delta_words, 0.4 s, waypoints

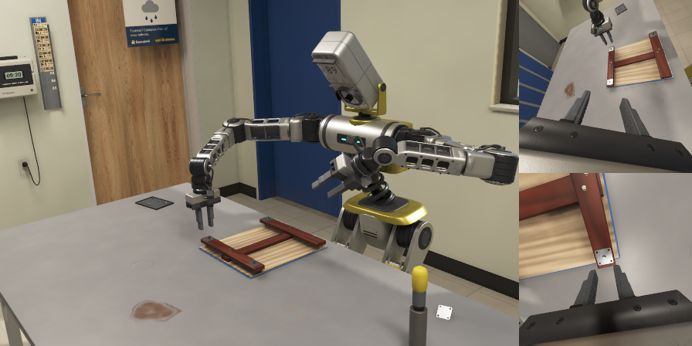R -220 688 1718, 1 100 0, -80 1 -60, 30. L 155 475 1403, -70 60 39, 71 57 42, 54. Base. Camera 1529, -1 29 96, 100 5 0

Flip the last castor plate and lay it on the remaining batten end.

R right 0 L right 106 down 82 near 82 tipnear 22 cw 14 tipright 12 B500500500
